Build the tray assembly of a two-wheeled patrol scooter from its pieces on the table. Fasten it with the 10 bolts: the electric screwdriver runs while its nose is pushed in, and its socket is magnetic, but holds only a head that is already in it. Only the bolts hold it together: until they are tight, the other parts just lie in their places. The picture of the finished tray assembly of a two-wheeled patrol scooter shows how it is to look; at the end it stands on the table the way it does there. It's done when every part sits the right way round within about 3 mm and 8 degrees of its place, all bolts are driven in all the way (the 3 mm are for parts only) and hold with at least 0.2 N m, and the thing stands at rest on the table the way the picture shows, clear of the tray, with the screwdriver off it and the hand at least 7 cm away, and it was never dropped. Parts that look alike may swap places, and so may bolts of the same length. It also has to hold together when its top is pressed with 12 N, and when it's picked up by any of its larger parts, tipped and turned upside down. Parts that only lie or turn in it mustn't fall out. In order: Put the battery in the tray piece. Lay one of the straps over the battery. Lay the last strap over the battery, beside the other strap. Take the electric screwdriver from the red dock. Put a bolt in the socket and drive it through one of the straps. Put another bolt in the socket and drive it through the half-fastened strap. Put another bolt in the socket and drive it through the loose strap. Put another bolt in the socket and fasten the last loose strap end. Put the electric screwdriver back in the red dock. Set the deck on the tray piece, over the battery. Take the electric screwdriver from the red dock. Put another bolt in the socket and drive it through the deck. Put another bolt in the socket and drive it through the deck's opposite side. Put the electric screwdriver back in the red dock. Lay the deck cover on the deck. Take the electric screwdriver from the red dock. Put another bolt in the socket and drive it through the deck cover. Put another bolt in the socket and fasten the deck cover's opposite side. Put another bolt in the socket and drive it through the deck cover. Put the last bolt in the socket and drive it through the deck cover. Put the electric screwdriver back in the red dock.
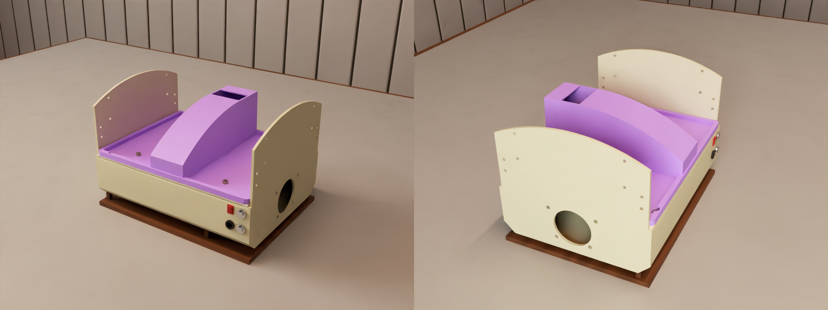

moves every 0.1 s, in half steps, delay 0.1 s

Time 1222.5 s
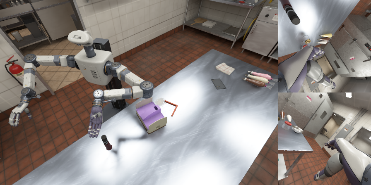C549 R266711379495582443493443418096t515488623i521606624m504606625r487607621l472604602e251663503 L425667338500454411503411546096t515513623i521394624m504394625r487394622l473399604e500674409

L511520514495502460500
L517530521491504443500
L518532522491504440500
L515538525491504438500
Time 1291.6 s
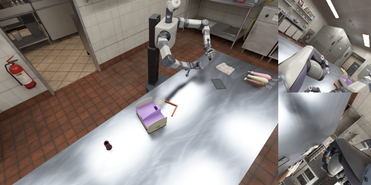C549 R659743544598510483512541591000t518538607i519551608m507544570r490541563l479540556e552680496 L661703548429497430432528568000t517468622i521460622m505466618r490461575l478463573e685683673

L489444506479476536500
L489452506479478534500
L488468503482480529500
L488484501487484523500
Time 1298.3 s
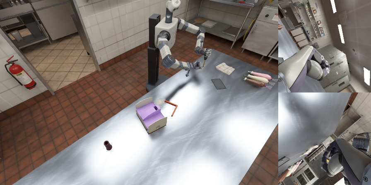C549 R659742544598510483512541591000t518538607i519551608m507544570r490541563l479540556e551680496 L657695547455458421411511544000t517468622i521460622m505466618r490461575l478463573e679705671

L500498500
Rt499502499
hold
hold
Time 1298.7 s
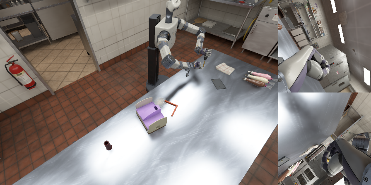C549 R659742544598510483512541591000t518538607i519551608m507544570r490541563l479540556e552680496 L657695547455458421411511544000t517468622i521460622m505466618r490461575l478463573e679705671

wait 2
L497498501
hold
L499496502i494515490
hold
L501494503
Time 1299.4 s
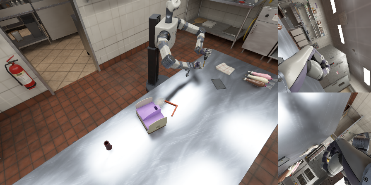C549 R659742544598510483512541591000t517538607i519552608m507544570r490541563l479540556e551680496 L657695548455458421411512544000t517468622i521460622m505466618r490461575l478463573e679705671

L500492504
L500490504
L503492504
L503492504
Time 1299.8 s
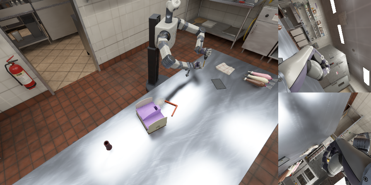C549 R659742544598510483512541591000t517539606i519551608m507544570r490541563l479540556e551680496 L657693548455458421411512544000t517468622i521460622m505466618r490461575l478463573e679705672

L501492503
L499492502
hold
L500496500
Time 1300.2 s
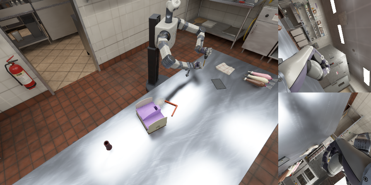C549 R659742544598510483512541591000t517539606i519551608m507544570r490541563l479540556e551680496 L658692549455458421411511544000t517468622i521460622m505466618r490461575l478463573e680704672

L500498500
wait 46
Rt501503499i501497499 Lt505485495i495514491m500499500
R496500500t501505497i501495497m500500498r500501498l500501499 L499496502t505490497i495512493m500497502
R492502498t501505497r500500498l500500498 L500492504t504493498i497509495m500496503
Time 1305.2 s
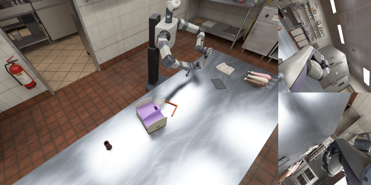C549 R659742544598510483512541591000t517540606i519551607m507544570r490541563l479540556e551680496 L658692549455458421411511544000t517468622i521460622m505466618r490461575l478463573e680704672

R486504498501504498500t501502498i500500498m500500499r499500500l501500500 L504486506t503494499i497507496m501496503
R484502497504508495500t500496500i499507500m500500502r500499503l500500502 L509482509503498499500t502495499i498506497m501496502
R486500498508516493500t500494501i499510501r500499505l500500502e486516502 L519480516504494500500t502496499i498504497
R488494497512526488500t500494501m500500502r500500504l500500502 L527480522506492501500m500498501
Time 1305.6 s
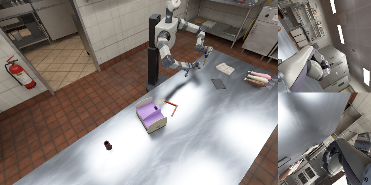C549 R657743543598508480515539591000t518540605i519552606m507544569r490540562l479540556e549681496 L659689550456459420411511544000t517470623i521460622m505461621r490461575l478463573e681702674

R493486497516536485500i499505501m500500502r500500502l500500502 L538480527507490499500t502496500i498504498
R501482494518544484500m500500502 L548482529507488499500t502496500
R506476492523552484500m500500502 L554480530509486500500i499502499
R508474493526554488500m500500502l501499501 L556482531512486499500i501501499
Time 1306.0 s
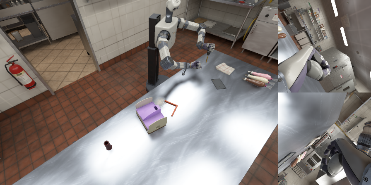C549 R655740541590503457541526587003t518534606i518560608m507544572r490540566l478540559e550685496 L667685555462462416408509537000t517472623i520460622m505460622r490461575l478463573e682697681

R508472493527556495500e559526510 L558482532512486499500
R510470494529554500500 L559486530511484501500t501496499i499503498
R511466492532552506500 L559486530511484501500t498496499i501500501
R511466490536548513500 L557484529510486498500e503462532
